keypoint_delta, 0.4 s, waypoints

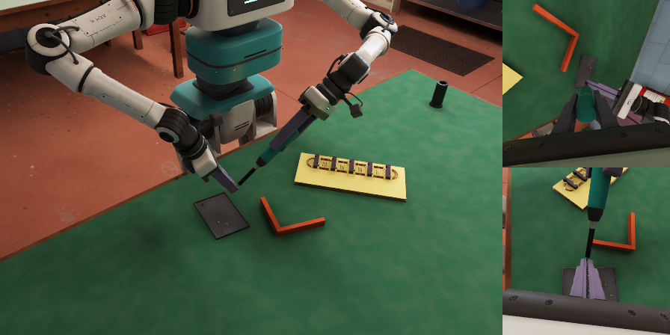R -39 780 878, 49 85 18, 33 0 -94, 2. L 78 673 919, -67 71 -23, -41 -61 -68, 35. Base. Camera 854, 1 63 78, 100 -1 0

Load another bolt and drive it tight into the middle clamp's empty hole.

R500499500500500505503500496 L496506498503505507495492492
